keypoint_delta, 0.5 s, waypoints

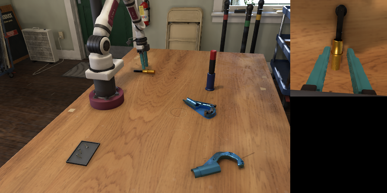R -26 533 1325, 9 100 -4, 41 0 91, 34. Camera 581, -2 49 87, 100 5 0

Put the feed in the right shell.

R500505498502500504498500496
